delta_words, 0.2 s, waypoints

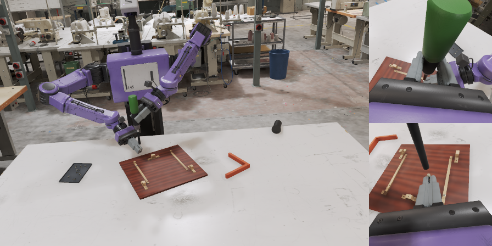R -261 716 1250, 63 48 -61, -70 0 -72, 2. L -250 552 1241, -72 50 -49, -56 0 83, 31. Base. Camera 1562, -3 43 90, 100 7 0

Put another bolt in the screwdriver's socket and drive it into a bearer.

R tipaway 0 close 2 L down 9 tipaway 0 close 31 B500500500
